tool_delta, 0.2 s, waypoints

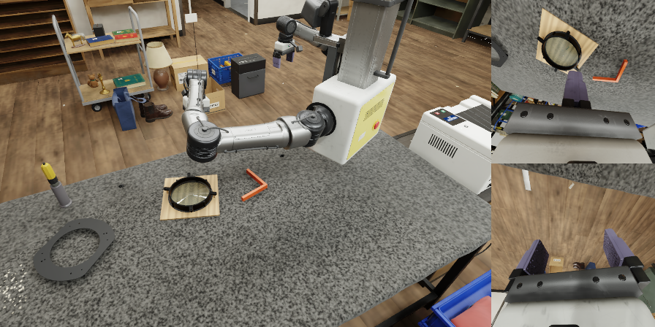R 190 611 1505, 0 100 0, -69 0 -73, 94. L -197 679 1052, -9 97 -23, 91 18 37, 0. Base. Camera 942, 0 65 76, 100 0 0

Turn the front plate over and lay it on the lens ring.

R500500500 L478456522507495511501 B500500500
